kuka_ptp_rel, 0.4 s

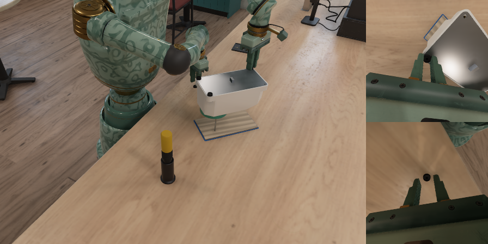R joints 90 -1 -104 106 -134 96 17, 330 68 29, 0 0 -100, -89 46 0, 28. L joints 108 8 -90 68 133 -113 83, 575 17 212, 1 -1 -100, -25 -97 1, 16. Torso joints 246. Base. Camera 834 -935 786, -37 65 -66, 87 50 1

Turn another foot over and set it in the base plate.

R: PTP_REL {A1 -1.34, A2 -0.01, A3 -1.24, A4 -0.80, A5 -1.02, A6 -1.22, A7 0.32}
L: PTP_REL {A1 -0.21, A2 -0.08, A3 -0.02, A4 -0.12, A5 -0.27, A6 0.18, A7 -0.14}
L: GRIP(0.1)
